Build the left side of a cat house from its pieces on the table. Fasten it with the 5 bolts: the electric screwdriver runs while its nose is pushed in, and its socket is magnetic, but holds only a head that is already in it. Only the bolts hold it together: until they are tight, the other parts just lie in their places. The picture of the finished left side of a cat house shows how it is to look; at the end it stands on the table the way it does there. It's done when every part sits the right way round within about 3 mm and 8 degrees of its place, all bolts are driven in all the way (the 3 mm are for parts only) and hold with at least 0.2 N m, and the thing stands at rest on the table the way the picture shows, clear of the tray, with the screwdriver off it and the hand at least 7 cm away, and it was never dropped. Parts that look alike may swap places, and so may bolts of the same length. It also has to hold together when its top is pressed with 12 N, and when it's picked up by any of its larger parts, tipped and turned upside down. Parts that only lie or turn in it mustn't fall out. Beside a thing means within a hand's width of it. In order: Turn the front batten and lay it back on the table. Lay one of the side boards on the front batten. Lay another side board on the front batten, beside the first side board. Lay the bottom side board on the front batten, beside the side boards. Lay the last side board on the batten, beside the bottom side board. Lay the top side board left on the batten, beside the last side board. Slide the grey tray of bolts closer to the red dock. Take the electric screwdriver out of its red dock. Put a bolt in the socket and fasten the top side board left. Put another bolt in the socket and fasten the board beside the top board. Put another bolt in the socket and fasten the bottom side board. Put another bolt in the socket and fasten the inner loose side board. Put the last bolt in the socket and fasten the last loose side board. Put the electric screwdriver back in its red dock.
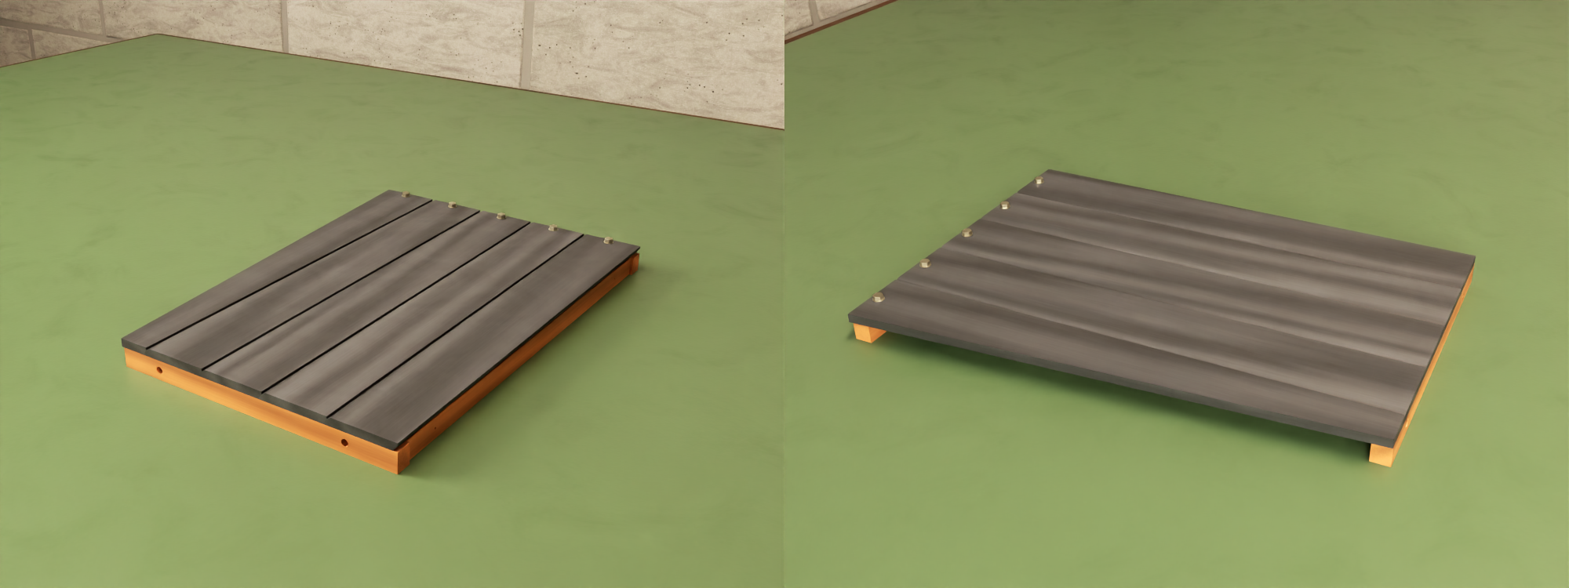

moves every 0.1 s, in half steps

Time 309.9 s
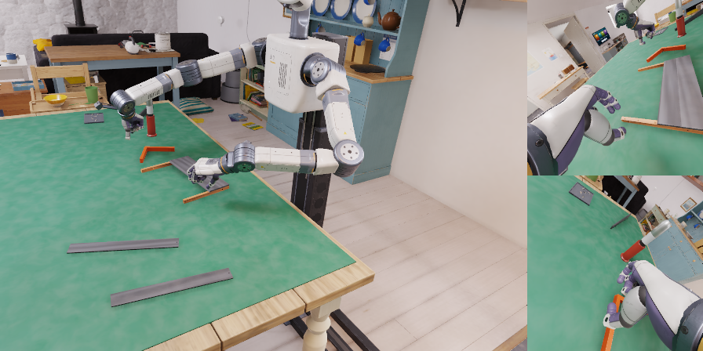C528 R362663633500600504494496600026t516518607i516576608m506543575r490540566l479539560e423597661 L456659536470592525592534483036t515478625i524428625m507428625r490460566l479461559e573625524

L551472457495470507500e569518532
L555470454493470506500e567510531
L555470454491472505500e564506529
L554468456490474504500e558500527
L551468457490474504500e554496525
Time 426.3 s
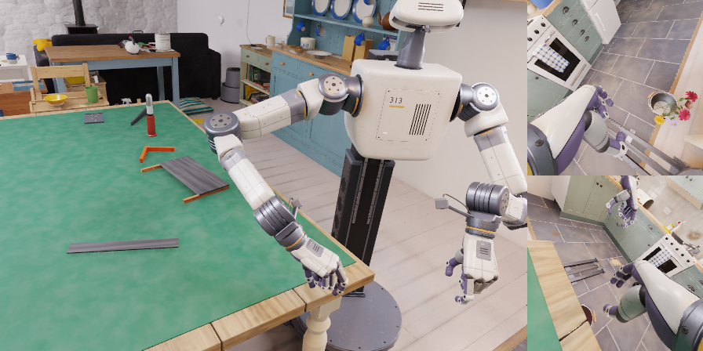C528 R546663422517598498591483462043t515518625i523576625m506576626r490540567l478540559e476599497 L618653416485598516507485599037t515489612i515417613m506457574r490460566l478461559e690636477

hold
hold
hold
hold
hold
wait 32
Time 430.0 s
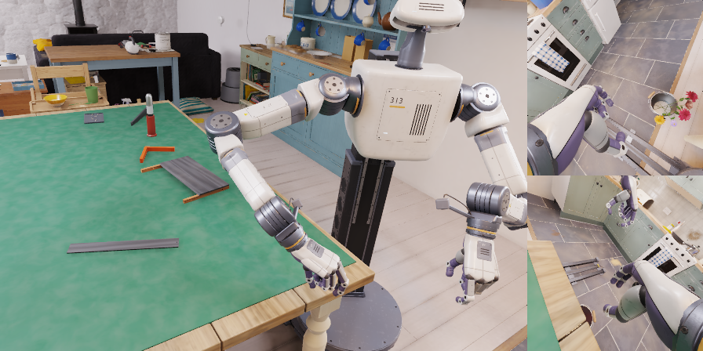C528 R546663422517598498591483462043t515518625i523576625m506576626r490540567l478540559e477599497 L619654415485598516507485599037t515489612i515417613m506457574r490460566l478461559e690636477

R495498496500502500500
R488494488501506503500
R472486473499514506500
R459480459501520509500
R447472447501528513500
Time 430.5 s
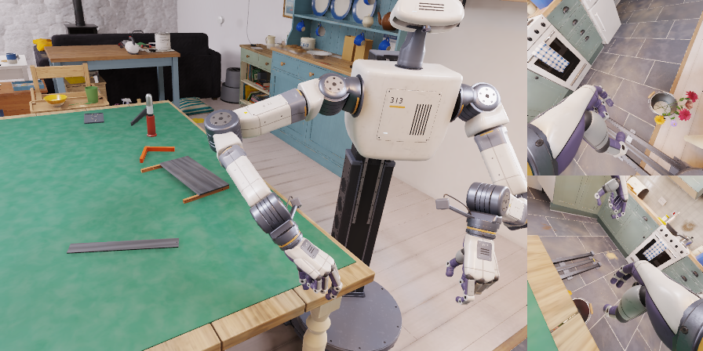C528 R540660415513599497587488453043t515518625i523576625m506576626r490540567l478540559e476597497 L619653415485598516507485599037t515489612i515417613m506457574r490460566l478461559e690636477

R438468437502534516500
R434464435500536515500
R432466440502538512500
R431468449502538510500
R430470455501540509500
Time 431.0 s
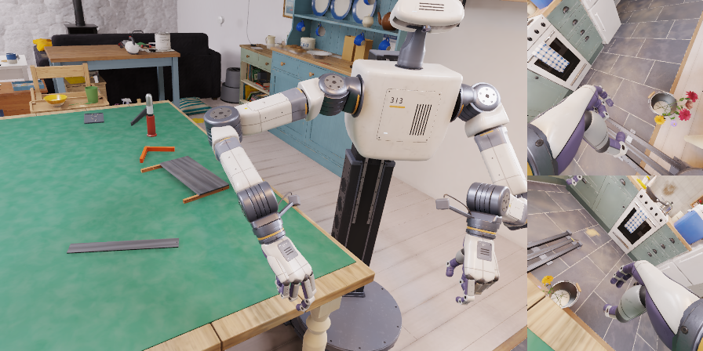C528 R524653402502600497571496429043t515518625i523576625m506576626r490540567l478540559e476593494 L619654415485598516507485599037t515489612i515417613m506457574r490460566l478461559e690636477

R432470460499538506500
R431470464499540506500
R434470467500540504500
R432474471500540504500e497482497
R433474474500538504500
